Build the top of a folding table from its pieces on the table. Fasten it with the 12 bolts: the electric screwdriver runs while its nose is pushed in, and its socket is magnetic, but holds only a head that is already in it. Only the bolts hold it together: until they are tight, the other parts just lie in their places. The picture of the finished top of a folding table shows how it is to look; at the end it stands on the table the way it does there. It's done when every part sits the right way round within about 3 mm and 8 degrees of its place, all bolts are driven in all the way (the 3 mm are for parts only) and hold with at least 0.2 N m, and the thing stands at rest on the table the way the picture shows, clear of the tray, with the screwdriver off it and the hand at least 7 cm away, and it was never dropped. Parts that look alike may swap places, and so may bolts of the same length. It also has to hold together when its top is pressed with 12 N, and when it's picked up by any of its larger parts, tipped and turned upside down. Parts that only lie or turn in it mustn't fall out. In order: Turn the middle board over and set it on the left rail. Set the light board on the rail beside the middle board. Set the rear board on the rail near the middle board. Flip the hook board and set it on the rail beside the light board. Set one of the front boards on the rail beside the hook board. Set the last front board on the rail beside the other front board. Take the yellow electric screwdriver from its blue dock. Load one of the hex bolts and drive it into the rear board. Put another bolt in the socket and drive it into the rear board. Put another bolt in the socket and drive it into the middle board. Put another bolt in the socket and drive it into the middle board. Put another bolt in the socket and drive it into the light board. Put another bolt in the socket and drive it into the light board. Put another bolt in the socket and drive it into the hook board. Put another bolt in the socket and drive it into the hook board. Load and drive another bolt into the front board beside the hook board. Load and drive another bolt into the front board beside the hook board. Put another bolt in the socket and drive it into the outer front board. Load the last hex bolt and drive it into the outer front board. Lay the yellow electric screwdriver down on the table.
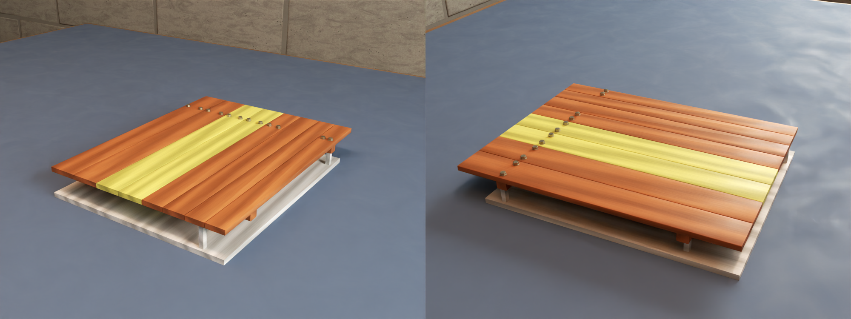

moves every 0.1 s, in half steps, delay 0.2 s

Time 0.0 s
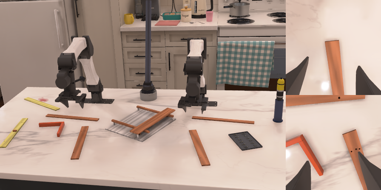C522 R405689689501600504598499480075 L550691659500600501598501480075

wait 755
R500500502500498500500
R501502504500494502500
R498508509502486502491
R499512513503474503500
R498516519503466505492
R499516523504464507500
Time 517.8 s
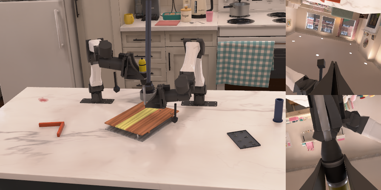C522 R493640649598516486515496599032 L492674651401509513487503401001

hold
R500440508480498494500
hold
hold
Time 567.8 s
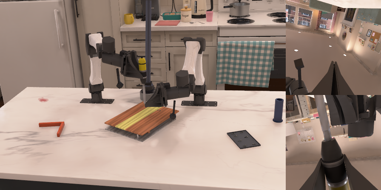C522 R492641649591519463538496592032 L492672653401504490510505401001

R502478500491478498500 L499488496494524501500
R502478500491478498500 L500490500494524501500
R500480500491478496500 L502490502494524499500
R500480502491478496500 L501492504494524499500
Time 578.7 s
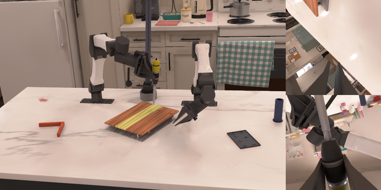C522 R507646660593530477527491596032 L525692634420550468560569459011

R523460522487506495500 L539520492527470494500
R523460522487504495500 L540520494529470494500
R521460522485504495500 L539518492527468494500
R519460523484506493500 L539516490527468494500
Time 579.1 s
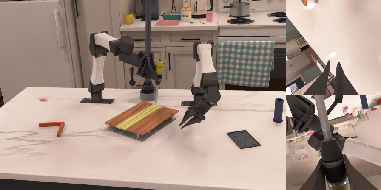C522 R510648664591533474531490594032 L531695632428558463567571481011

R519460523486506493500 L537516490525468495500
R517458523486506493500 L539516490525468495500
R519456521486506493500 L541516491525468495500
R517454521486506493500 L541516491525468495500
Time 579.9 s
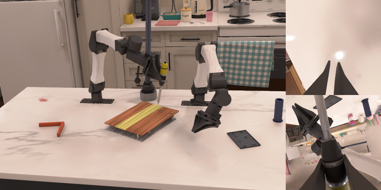C522 R514654675585541467541490591032 L546701629449576460569564535011

R513460522486506491500 L547516498523466495500
R513460522486506491500 L547514502521466493500
R512462520485506489500 L546512503521466493500
R512464518485508489500 L546512505521466493500
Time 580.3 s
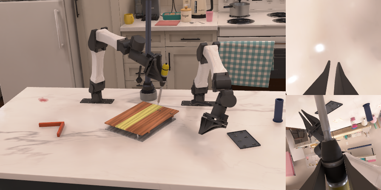C522 R515658681581544462546491589032 L555704629463585462559553561011

R512464516485508489500 L546512505521464493500
R514462516485506489500 L546514505519464492500
R510462516485506489500 L546516505519464492500
R508462519485508489500 L549516508519464492500
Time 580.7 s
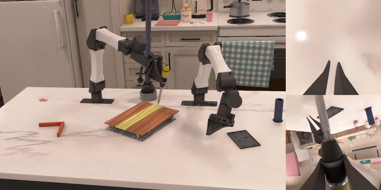C522 R516662687578547458550492586032 L564706630475591467544541580011

R506462517485508489500 L549516510519464492500
R507462515485508489500 L548514512518466490500
R507462515485508489500 L548510512516466490500
R509462514485506487500 L550508512516464490500
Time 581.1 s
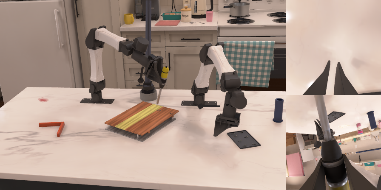C522 R515665691575548455554494584032 L572708631486595473528530591011

R513462512485506487500 L550508514516464490500
R513462505 L552508515516464488500
R514462497 L553508519516464488500
R514462491 L553508519514464489500
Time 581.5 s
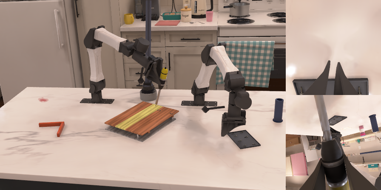C522 R514668696572550451558496582032 L582710633498598481507519598011

R516460488 L553506519514464489500
R516458488 L547504519512468489500
R516456488 L536504515508476490500
R516454488 L523504511507486492500
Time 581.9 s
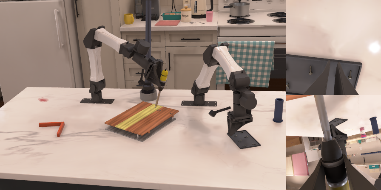C522 R514672698571550450559497581032 L593711637510599494481508598011

hold
hold
hold
hold
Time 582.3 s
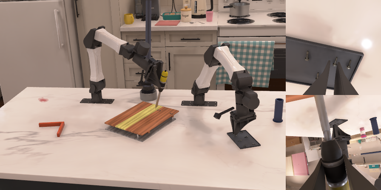C522 R514673698571550450559497581032 L598711639516599499470506595011

hold
hold
hold
hold
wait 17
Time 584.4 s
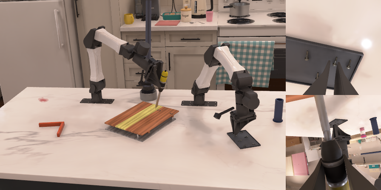C522 R514673698571550450559497581032 L598711639516599499471506595011

hold
hold
hold
hold
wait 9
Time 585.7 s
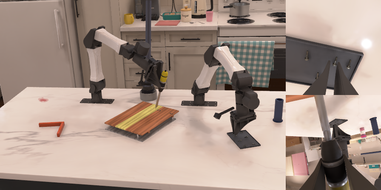C522 R514673698571550450559497581032 L598711639516599499471506595011

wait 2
R516452488 L503504503
R518458488488502484500 L501512504502502502500
R518464488491500486500 L497520505502504502500
R518464488 L497526505502508502500
R518464488 L501524506502508502500
R515466483 L498518502
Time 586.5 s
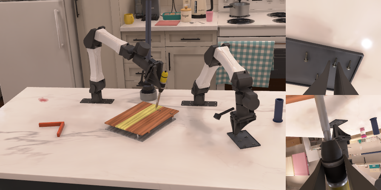C522 R514674698571550450559497581032 L597713639515599498472506596011

R516466486489500488500
R515466493
R514464497
R511464496
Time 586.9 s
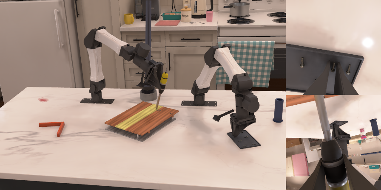C522 R514675698571550451559497581032 L597715640515599499476505597011

R511462496
R506460491
R502460489
R505460495
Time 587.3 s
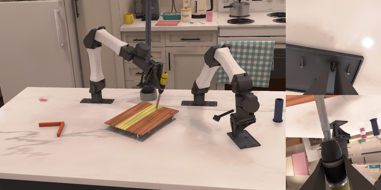C522 R514675699571550450559497581032 L597715640515599499475505597011

R510460498
hold
hold
hold
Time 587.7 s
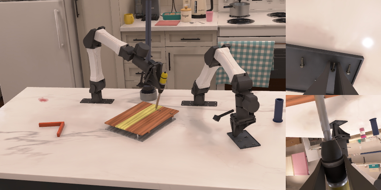C522 R513675699571550450559497581032 L597715640515599499475505597011

hold
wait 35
R505460497491500486500 L498508500500500500489
R500458498485500479500
R493456506480500474500 L501508504
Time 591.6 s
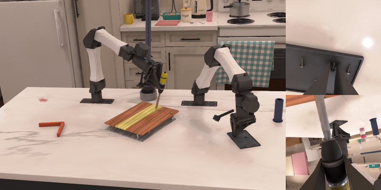C522 R513675699571550450559497581032 L597715640515599499475505597011

R488456511475500469500
R484456514474500467500
R480460512474500467500
R483460514475500469500
